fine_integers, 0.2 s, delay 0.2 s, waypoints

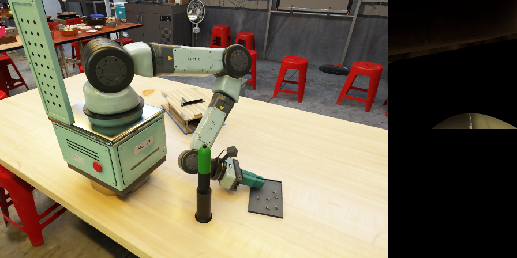R 189 -405 21, 49 -79 -36, 85 53 0, 6. Camera -430 -567 579, 72 46 -51, 54 -84 -1
18851,-40541,2112,9661,17454,-6684,584

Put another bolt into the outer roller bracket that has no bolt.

18851,-40541,3612,9724,17481,-6579,0
